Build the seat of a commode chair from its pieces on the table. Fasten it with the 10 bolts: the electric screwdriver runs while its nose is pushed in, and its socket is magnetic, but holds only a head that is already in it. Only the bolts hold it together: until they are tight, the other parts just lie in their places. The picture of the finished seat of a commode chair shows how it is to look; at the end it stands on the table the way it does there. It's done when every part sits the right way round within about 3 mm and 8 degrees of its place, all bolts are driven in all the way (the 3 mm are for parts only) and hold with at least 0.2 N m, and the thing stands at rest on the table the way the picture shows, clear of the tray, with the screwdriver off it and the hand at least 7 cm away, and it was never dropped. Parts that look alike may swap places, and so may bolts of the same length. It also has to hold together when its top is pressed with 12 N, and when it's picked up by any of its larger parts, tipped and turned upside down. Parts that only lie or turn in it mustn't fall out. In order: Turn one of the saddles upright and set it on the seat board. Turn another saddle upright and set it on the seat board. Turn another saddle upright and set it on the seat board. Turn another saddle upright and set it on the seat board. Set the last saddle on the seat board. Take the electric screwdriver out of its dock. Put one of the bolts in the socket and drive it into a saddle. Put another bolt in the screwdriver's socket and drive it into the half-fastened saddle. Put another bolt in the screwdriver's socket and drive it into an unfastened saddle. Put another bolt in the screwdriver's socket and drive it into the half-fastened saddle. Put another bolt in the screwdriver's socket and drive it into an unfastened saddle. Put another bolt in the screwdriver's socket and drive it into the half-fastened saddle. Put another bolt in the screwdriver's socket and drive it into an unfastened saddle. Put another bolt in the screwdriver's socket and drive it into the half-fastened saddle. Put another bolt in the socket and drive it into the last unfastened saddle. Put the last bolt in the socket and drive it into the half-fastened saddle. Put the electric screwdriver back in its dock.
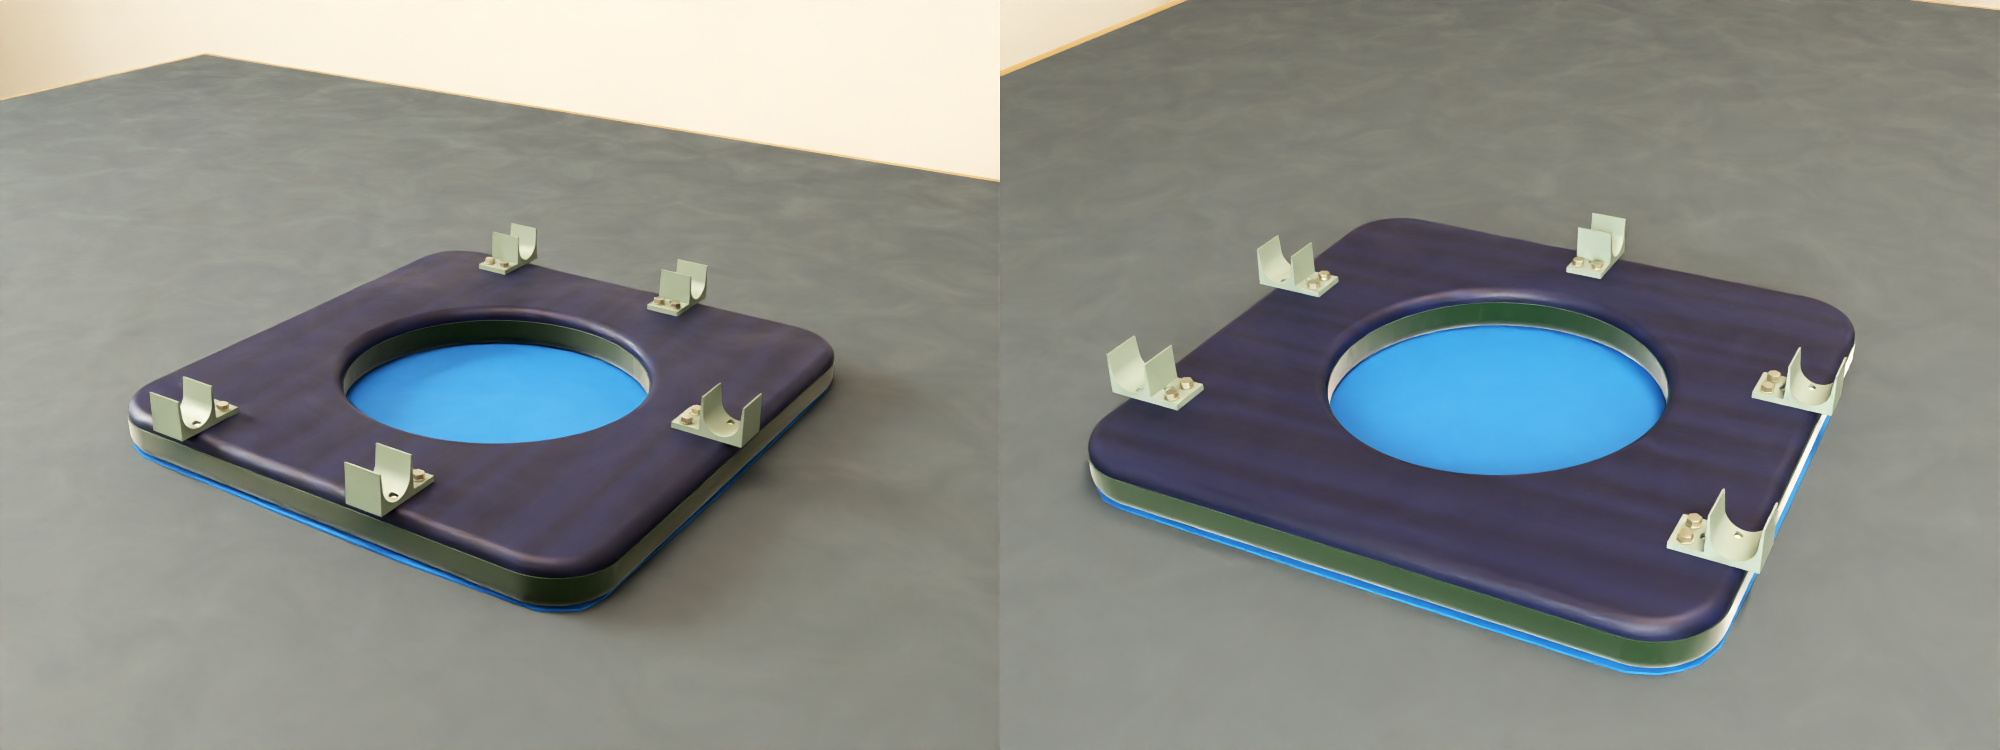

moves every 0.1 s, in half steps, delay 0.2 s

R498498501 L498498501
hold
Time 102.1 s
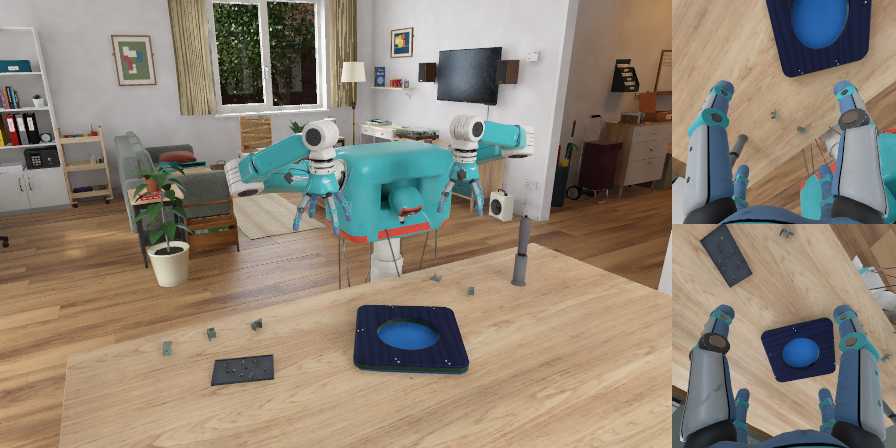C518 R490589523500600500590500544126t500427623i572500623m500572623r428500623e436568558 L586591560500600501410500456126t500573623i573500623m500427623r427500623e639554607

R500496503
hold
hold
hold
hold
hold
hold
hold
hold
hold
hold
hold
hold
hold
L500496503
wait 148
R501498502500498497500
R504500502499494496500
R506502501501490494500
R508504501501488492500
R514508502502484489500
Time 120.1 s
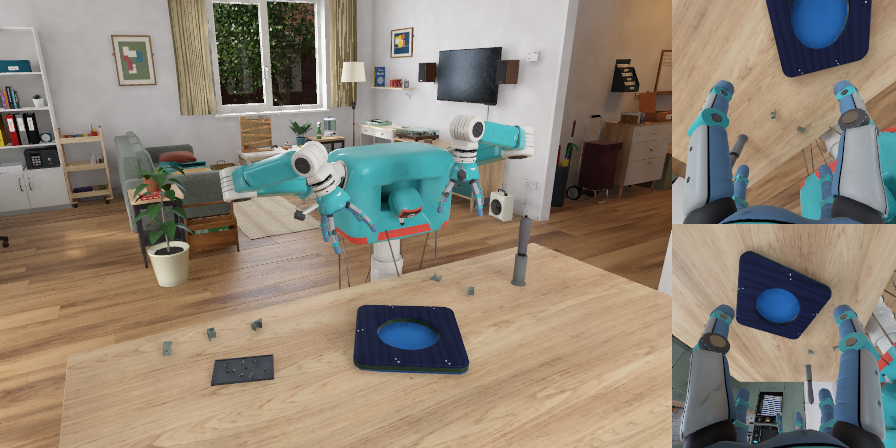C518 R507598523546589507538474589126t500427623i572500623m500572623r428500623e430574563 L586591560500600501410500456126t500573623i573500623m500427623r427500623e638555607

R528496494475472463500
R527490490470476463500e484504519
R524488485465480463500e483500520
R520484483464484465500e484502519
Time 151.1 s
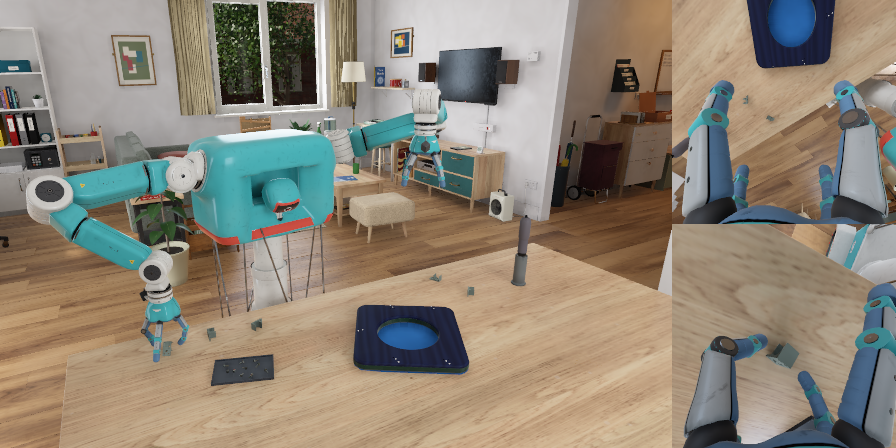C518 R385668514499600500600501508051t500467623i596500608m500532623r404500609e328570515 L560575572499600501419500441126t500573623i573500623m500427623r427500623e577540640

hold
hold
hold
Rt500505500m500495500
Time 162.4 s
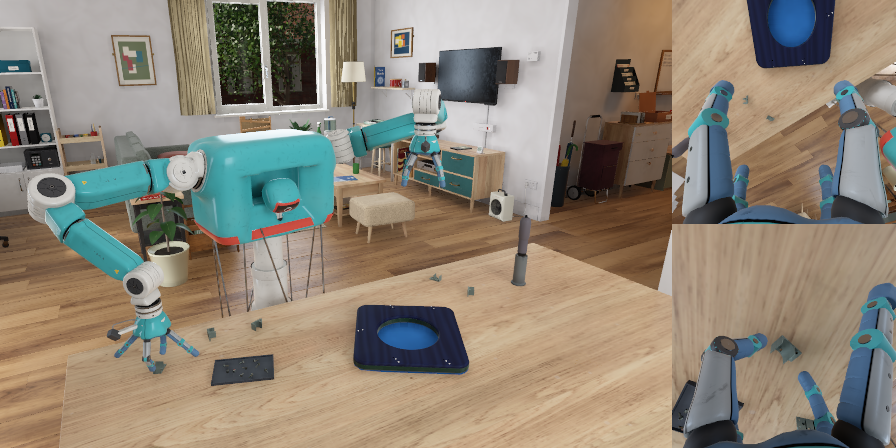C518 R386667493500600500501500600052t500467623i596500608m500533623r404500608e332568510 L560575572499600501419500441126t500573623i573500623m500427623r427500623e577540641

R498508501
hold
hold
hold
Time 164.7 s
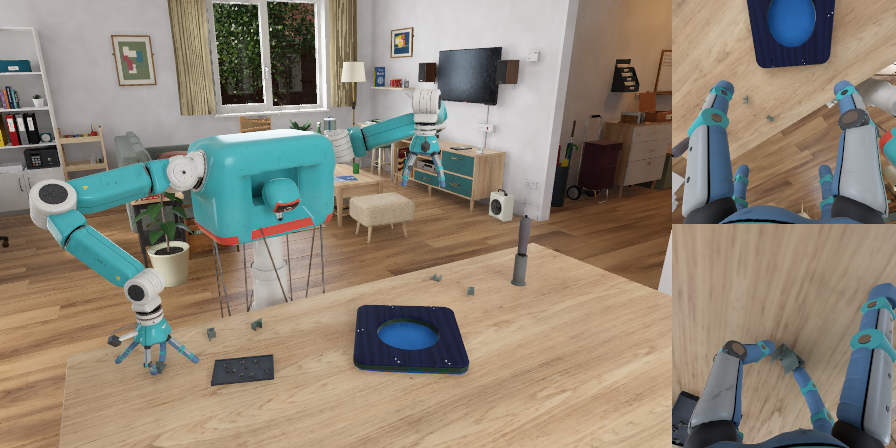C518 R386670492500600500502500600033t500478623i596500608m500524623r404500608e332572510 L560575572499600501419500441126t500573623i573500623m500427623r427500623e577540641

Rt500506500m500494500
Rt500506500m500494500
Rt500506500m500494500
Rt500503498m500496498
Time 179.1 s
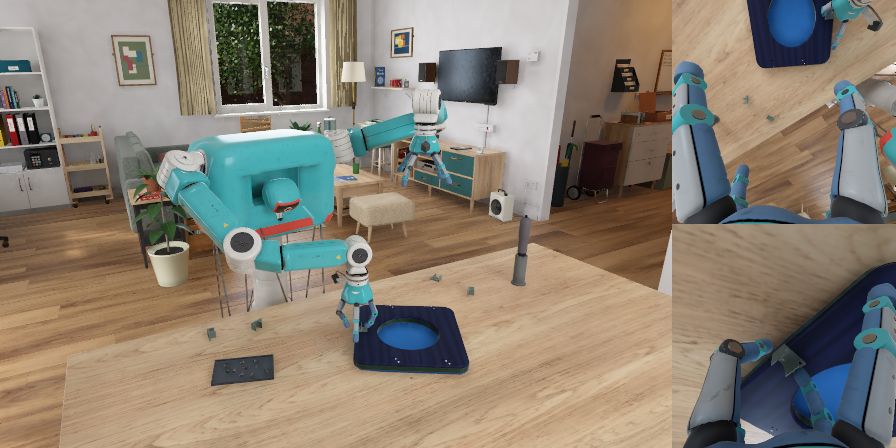C518 R511664527500600499600500492037t500475623i596500609m500525623r406500611e439607521 L561575572499600501419500441126t500573623i595500609m500427623r405500609e577540641

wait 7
R498492501 L501500502
R498470501 L512520506500494500500
R494450499500504500500 L526542511500488500500t500496500m500504500
R469446485500522500500e473492467 L538560514500482500500t500488500m500512500
R440452472500542500500 L546574516500480500500t500488500m500512500
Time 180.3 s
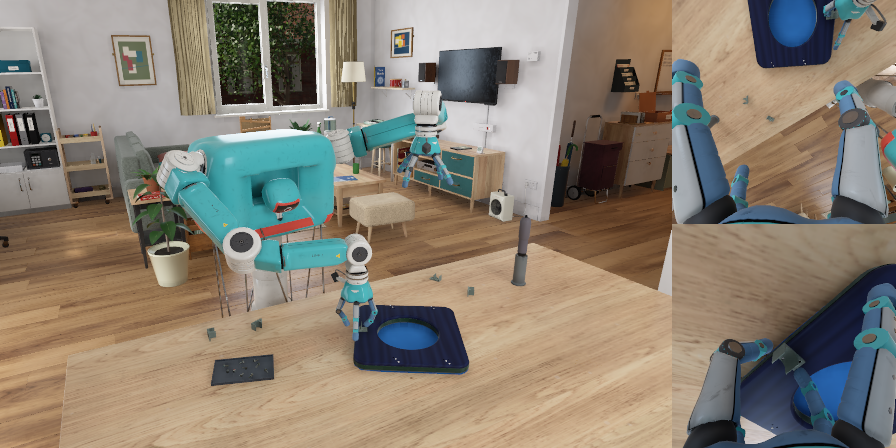C518 R511660527500600499600500492037t500475623i596500609m500525623r406500611e439606519 L562578573499600501421500439126t500573623i596500608m500427623r404500608e577542643

R421470464500554500500 L546578516499480498500t500490500m500511500
R413482460500562500500 L549580519499478498500t500493500m500511500
R413488460501562502500e419512458 L549578519500478500500t500495500m500511500
R413492460501562502500e416490447 L547578517500478500500t500495500m500511500
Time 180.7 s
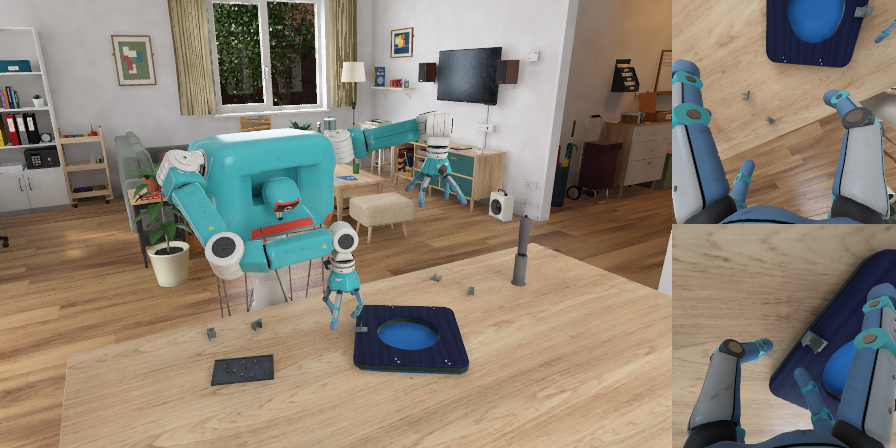C518 R500653521500600499594500465037t500475623i596500609m500526623r406500611e428608512 L571593575499600501430500429107t500560623i596500608m500440623r404500608e579547647

R412496455500562500500e412484451 L548580514499480498500t500494500m500511500
R411496457500562500500e409490465 L546580516499480498500t500493500m500511500
R409496458501564502500 L546580518500478500500t500492500m500512500
R411494457500564500500e409488478 L549582519500478500500t500492500m500512500
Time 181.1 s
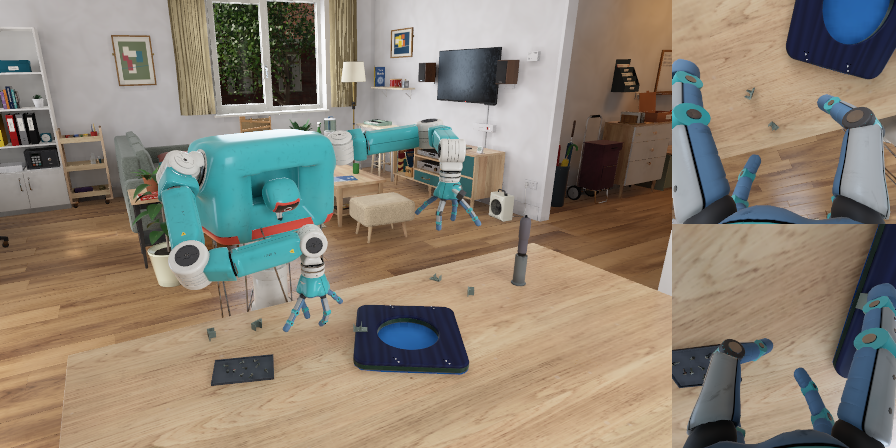C518 R481652511500600499567500426037t500475623i596500609m500526623r406500611e410608502 L582612579499600501443500418088t500553624i596500608m500452623r404500608e580554651

R412496458500562500500 L550582518499478498500t500492500m500505500e502528499
R415494459500562500500 L546580516499480498500t500493500m500505500
R413494460500562500500 L545580517499480498500t500489500
R412494458500562500500 L545584517500480500500t500491498i499500501m500516496r501500501
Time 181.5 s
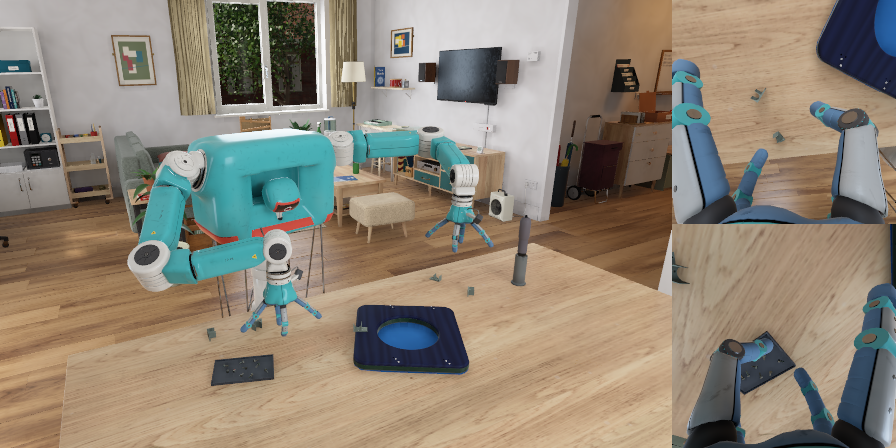C518 R461651502500600500524500403037t500475623i596500609m500526623r406500611e389606498 L593631582499600501458500409066t500544624i596500608m500465624r404500608e580561652

R417494459500558500500 L542580514499482498500t500478493i498500502m500532486r502500502
R423496463501554502500 L534576512499486498500t500498500i501500500m500499500r499500500
R433496470500548500500e440488507 L520564510499492498500m500489503
R451494477500536500500 L506548505499496498500r499500499
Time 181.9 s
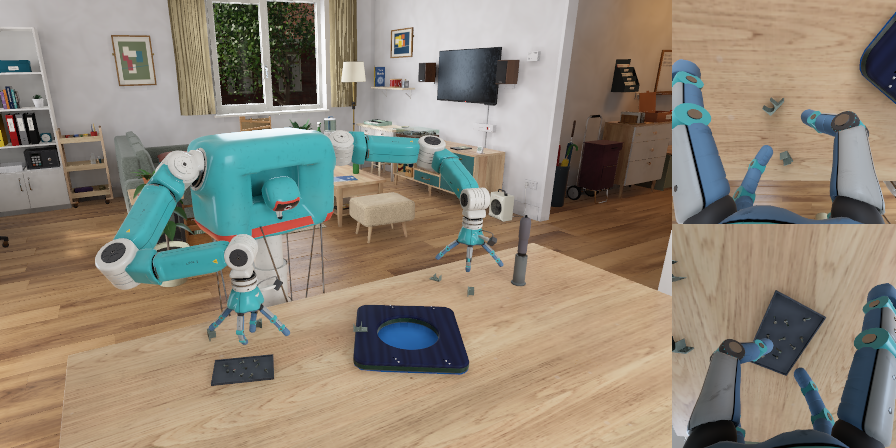C518 R440651491500600500473500404037t500475623i596500609m500526623r406500611e366605501 L604652586499600500473500404028t500526620i595500609m500484618r405500609e580572648

R472494486500520500500 L498526501
R490496497
hold
hold
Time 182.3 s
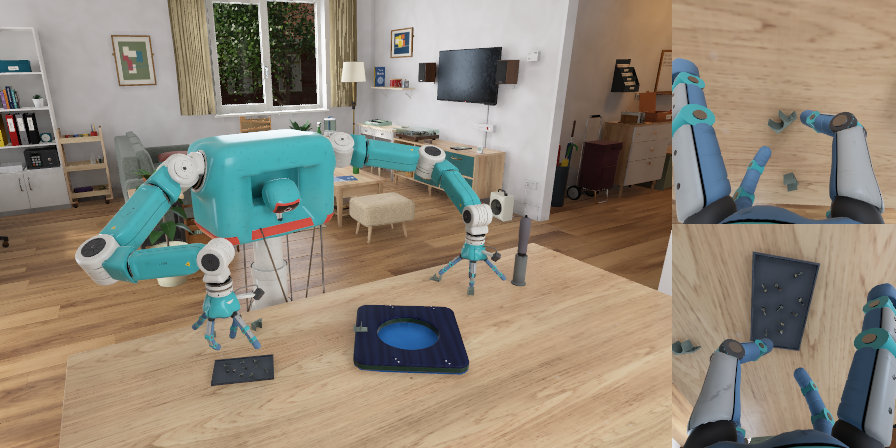C518 R431650487500600500452500412037t500475623i596500609m500526623r406500611e360603502 L606661587499600500476500403050t500533623i597500608m500469623r404500608e579577647

hold
hold
hold
hold
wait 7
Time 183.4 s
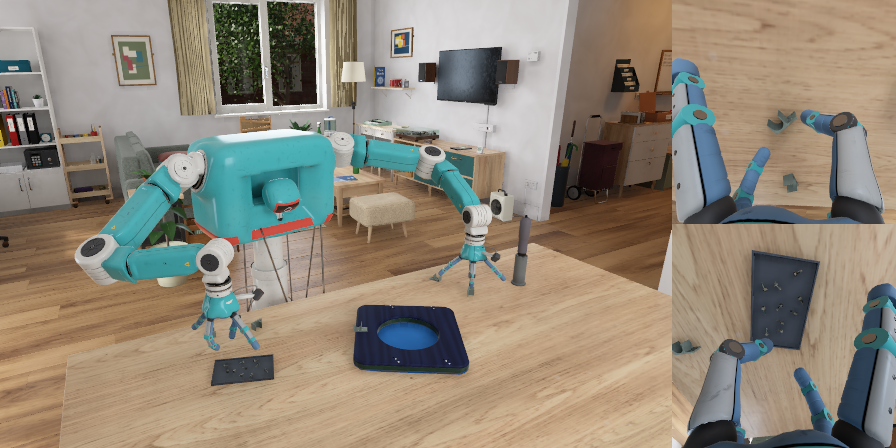C518 R431650487500600500452500412037t500475623i596500609m500526623r406500611e360603502 L606661587500600500476500403052t500533623i597500608m500468623r404500608e579577647

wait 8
L500498503501500502500
L500504503504502509500
L498512504506502518500
L495520504504502519500
L494526505503502515500
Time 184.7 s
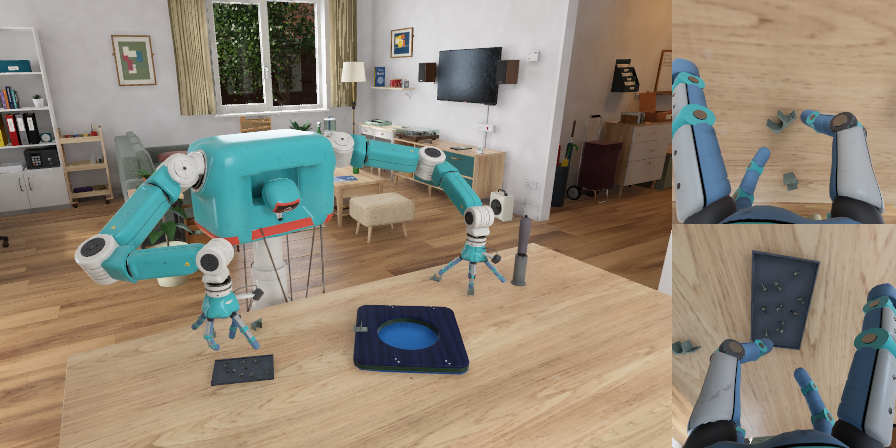C518 R431650487500600500452500412037t500475623i596500609m500526623r406500611e360603502 L606663587492600503475501403052t500533623i597500608m500468623r404500608e579579645

L497524502503500510500
L498518501
L498512501500500500500
L498508501
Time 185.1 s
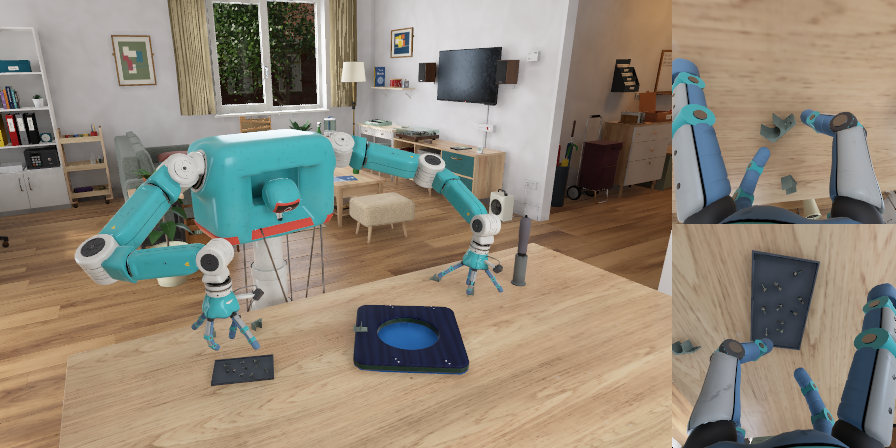C518 R431650487500600500452500412037t500475623i596500609m500526623r406500611e360603502 L605668587484599505474500403052t500533623i597500608m500468623r404500608e578583641

L501504502
hold
L500496500
hold
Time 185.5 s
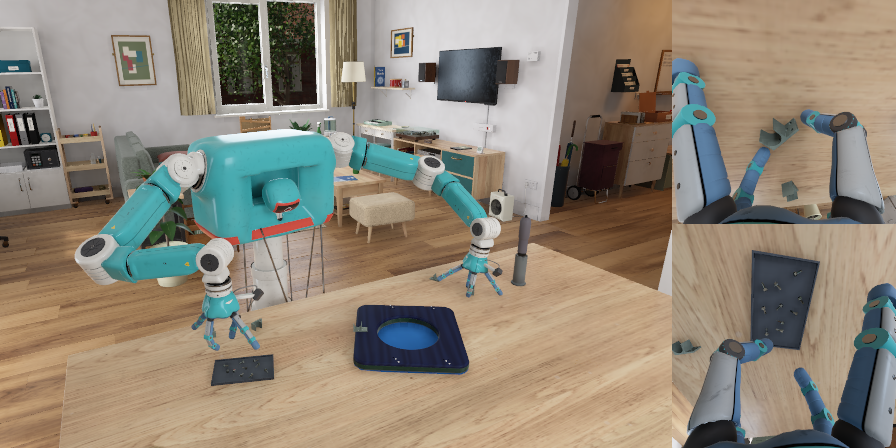C518 R431650487500600500452500412037t500475623i596500609m500526623r406500611e360603502 L605670588484599505474500403052t500533623i597500608m500468623r404500608e577585640

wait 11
Lt500494500m500505500
hold
Lm500505500
Lt500494500m500505500
Lt500495500m500505500
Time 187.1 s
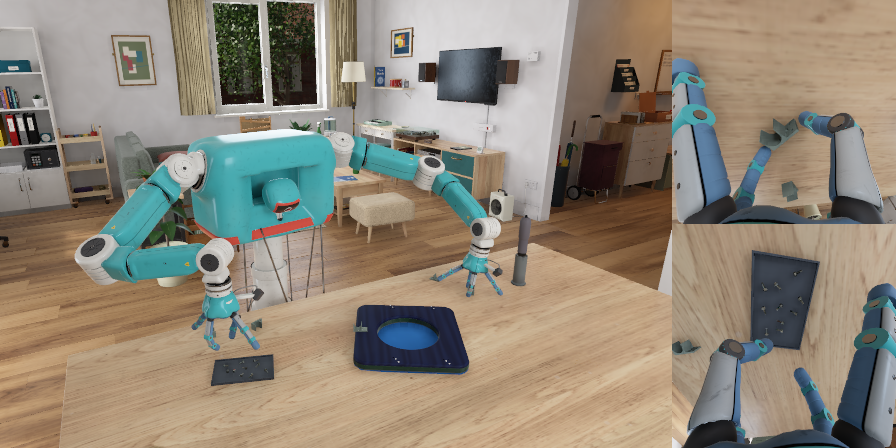C518 R431650487500600500452500412037t500475623i596500609m500526623r406500611e360603502 L605670587485599505474500403043t500528623i597500608m500471623r404500608e577585640

Lt500494500m500505500
Lt500494500m500505500
Lt500497499i499500501m500504499r501500501
Lt500497498i497500503m500506498r503500503
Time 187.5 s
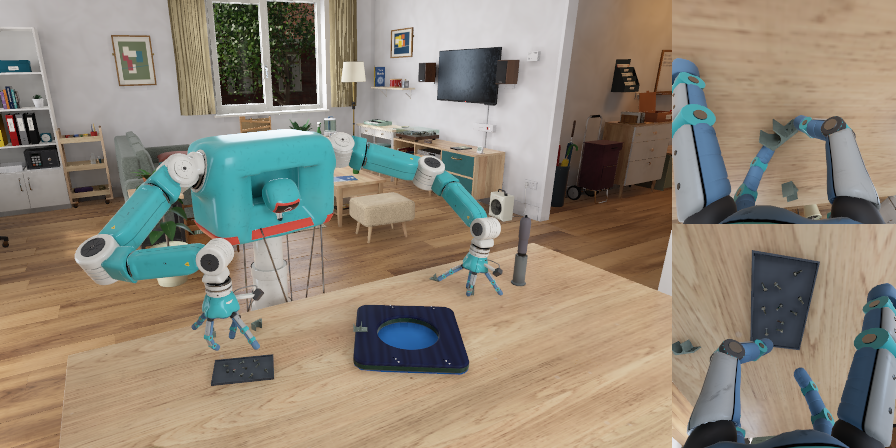C518 R431650487500600500452500412037t500475623i596500609m500526623r406500611e360603502 L605670587485599505474500403034t500523624i597500608m500475624r404500608e577585640

Li496500504m500506497r504500503
L497498502498500494500i496500504r505500504
L495496504495500479500m500505498r505500504e507476527
L491496504492500469500i497500502m500504499r504500503
L488498504489500466500r504500503
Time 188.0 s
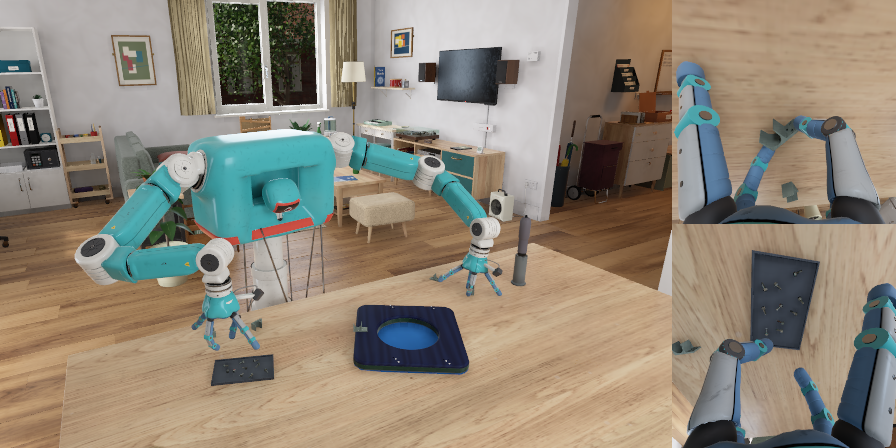C518 R431650487500600500452500412037t500475623i596500609m500526623r406500611e360603502 L605670587486599504474500403034t500523623i594500611m500476623r408500611e578584641

L488500504493500473500r504500503
L492498503496500488500
R500496500 L494500502499500498500
L494500502500500503500
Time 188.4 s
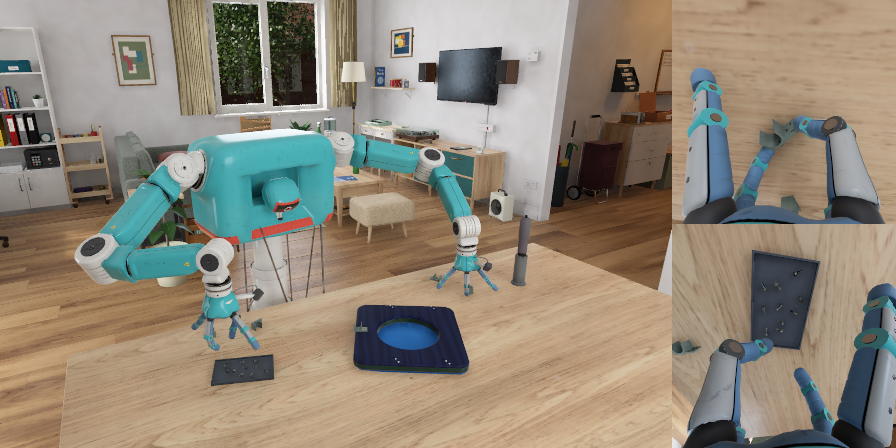C518 R431650487500600500452500412037t500475623i596500609m500526623r406500611e360603502 L603671588510599498474500403034t500523623i587500616m500476623r412500615e579579649

L494500502501500504500t500496499
L497498502502500503500m500504499
L496500501502500503500m500504499
L496500501501500504500t500497499m500504498
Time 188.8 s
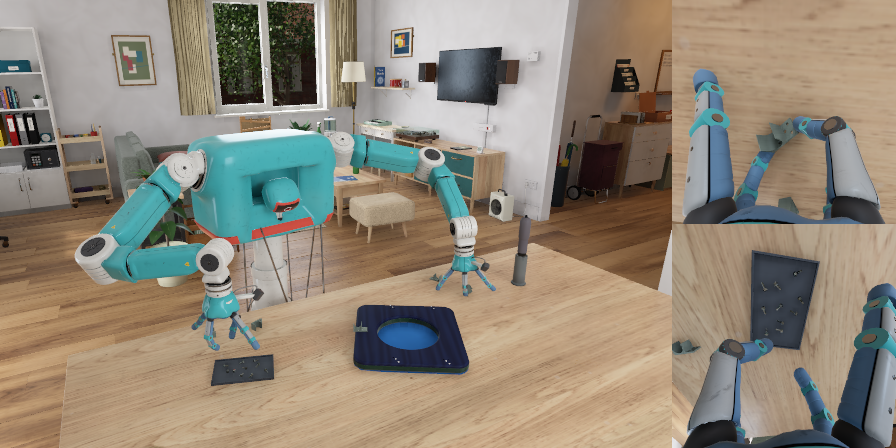C518 R431650487500600500452500412037t500475623i596500609m500526623r406500611e360603502 L602671588508600498474500403031t500521623i587500616m500477623r414500616e579579648

L497500502500500507500
L497500502502500506500m500504499
hold
L498498501500500503500
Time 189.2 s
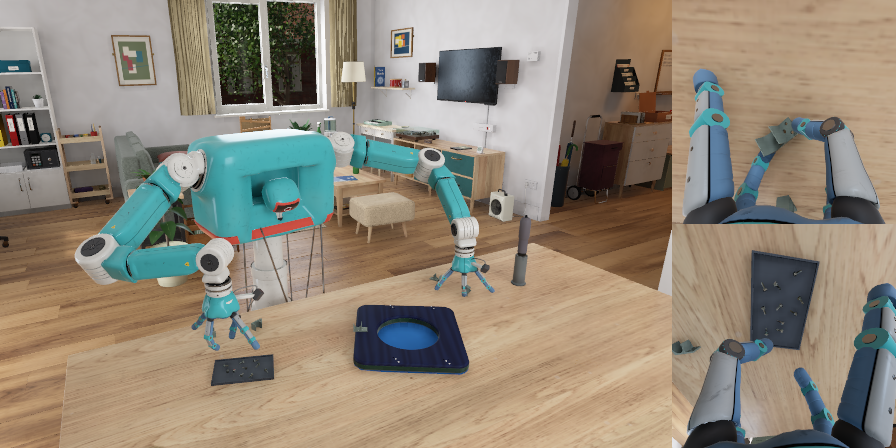C518 R431650487500600500452500412037t500475623i596500609m500526623r406500611e360603502 L601672588505600499474500403029t500521623i587500616m500478622r414500616e579580648

L498498501
hold
hold
hold
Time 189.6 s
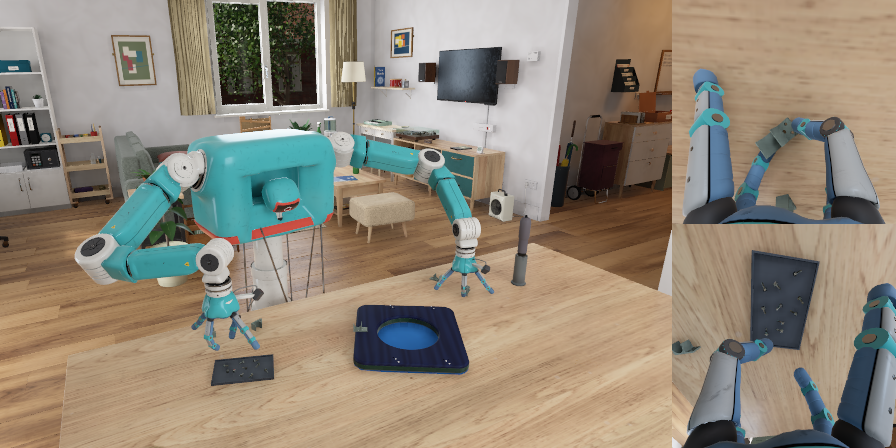C518 R431650487500600500452500412037t500475623i596500609m500526623r406500611e360603502 L601672589503600499474500403029t500520623i587500616m500478623r414500616e579580648

Li504500497
Lt500499500i502500499m500502500
Lt500501500i501500500m500499500
Lt500502500i499500500m500498500
Lt500503500m500497500
Lt500504500m500495500
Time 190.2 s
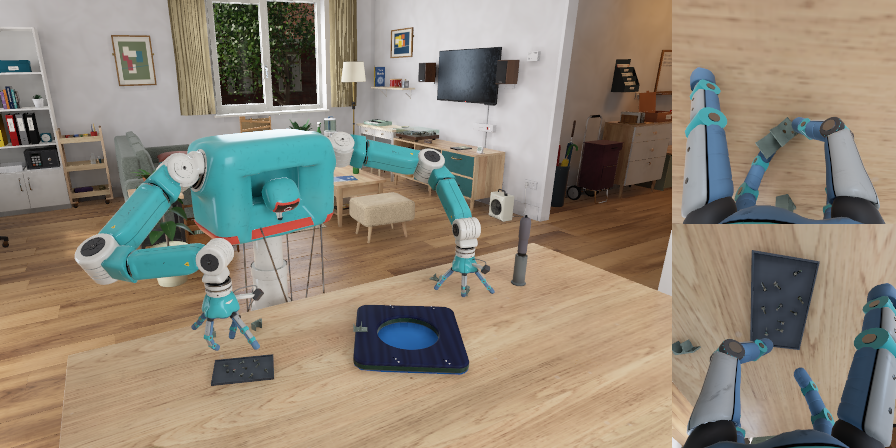C518 R431650487500600500452500412037t500475623i596500609m500526623r406500611e360603502 L601672589503600499474500403030t500521623i588500616m500478623r414500616e579580648

Lt500511500i506500496m500489500r496500497
Lt500512501m500488501r493500495
Lt500512501m500488501r492500494
Lt500508500i508500494m500490501r494500495
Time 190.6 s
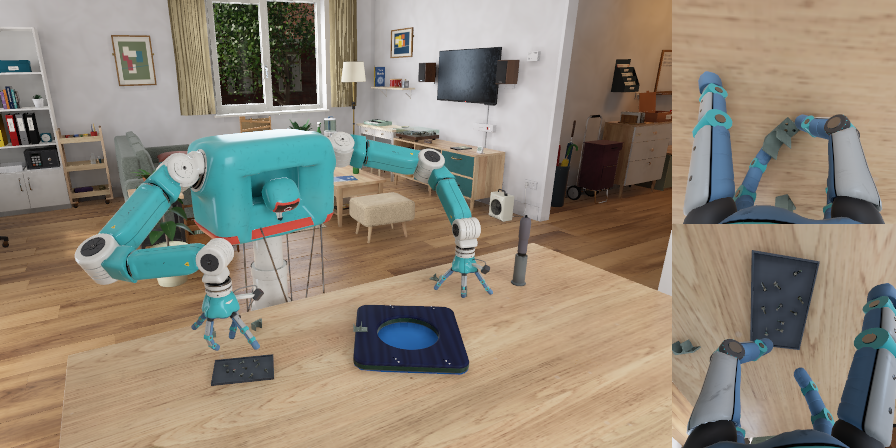C518 R431650487500600500452500412037t500475623i596500609m500526623r406500611e360603502 L601672589503600499474500403042t500528623i585500617m500472622r412500615e579580648

Lt500506500i506500495r496500497
L501480502t500501500i506500494m500498501
L501456502t500494499i503500497m500505499r501500501
L502444499500500503500i501500499m500508499r504500503
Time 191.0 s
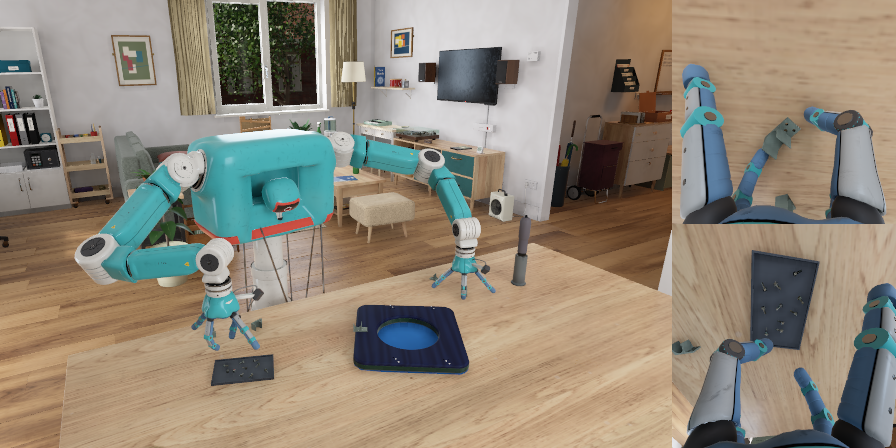C518 R431650487500600500452500412037t500475623i596500609m500526623r406500611e360603502 L601672589503600499474500403061t500538623i592500612m500464623r405500610e579580648

L504446499502500506500i499500500
L504462499502500506500r504500503
L502484499t500501501i507500494m500498501r496500497
Lr495500496
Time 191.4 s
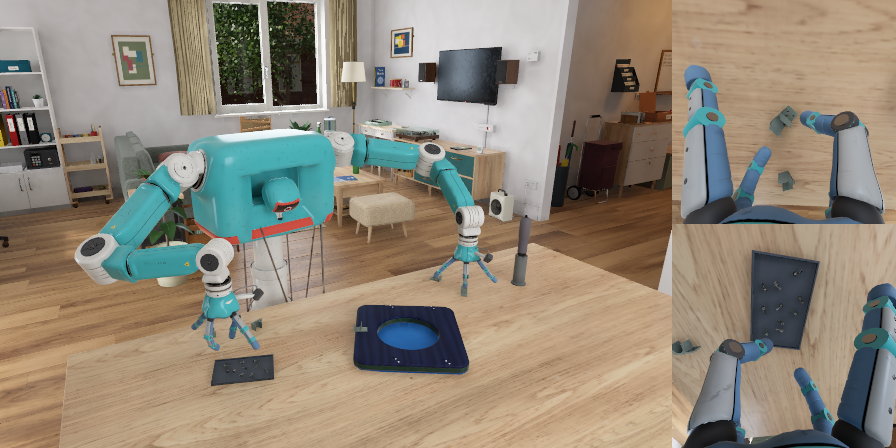C518 R431650487500600500452500412037t500475623i596500609m500526623r406500611e360603502 L602661588500600500474500403048t500532622i590500614m500470622r408500612e580575650

hold
Li503500498
hold
hold
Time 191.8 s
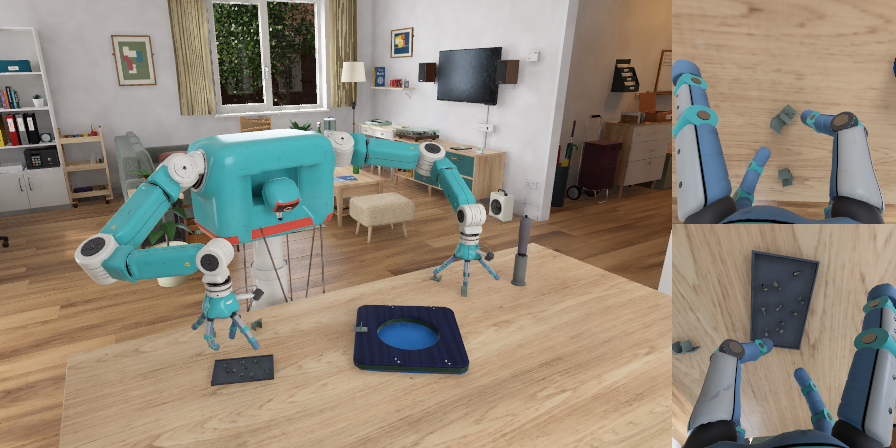C518 R431650487500600500452500412037t500475623i596500609m500526623r406500611e360603502 L602661588499600500474500403052t500533623i597500608m500468623r405500609e580574649

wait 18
L499504506
L500516510
L501524512
L502526509
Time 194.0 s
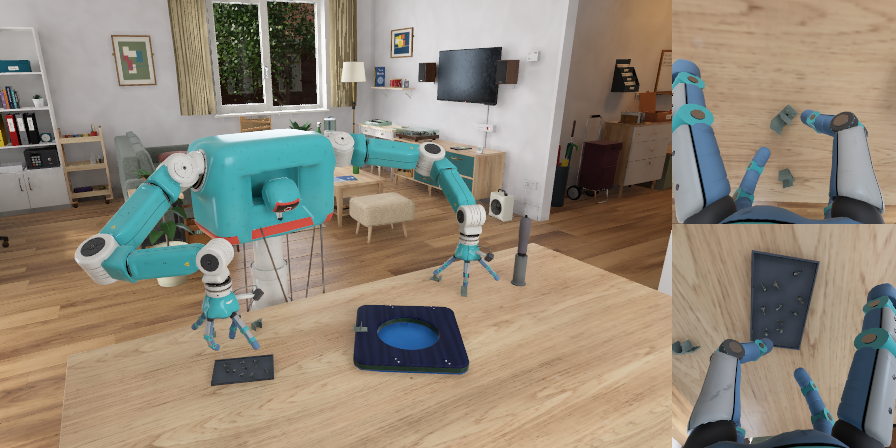C518 R431650487500600500452500412037t500475623i596500609m500526623r406500611e360603502 L602663589499600500474500403052t500533623i596500608m500468623r405500610e579575650

L501522504
L500518503
L498514501
L498510501
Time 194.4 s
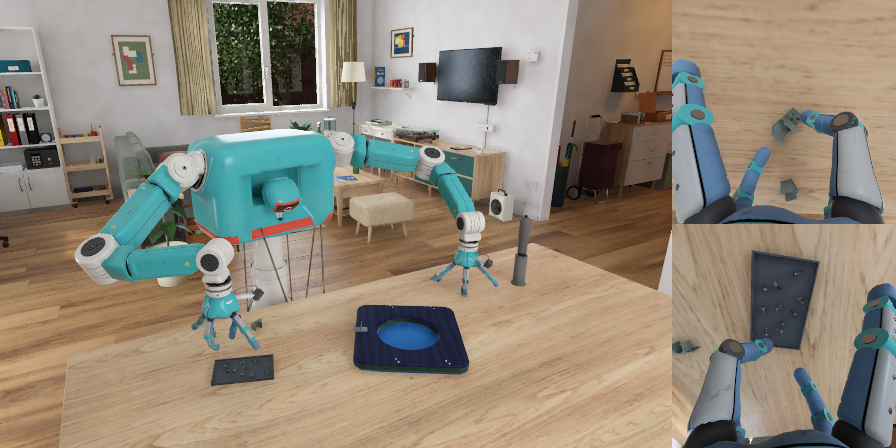C518 R431650487500600500452500412037t500475623i596500609m500526623r406500611e360603502 L602669590499600500474500403052t500533623i596500608m500468623r405500610e579579649

hold
L501498502
hold
hold
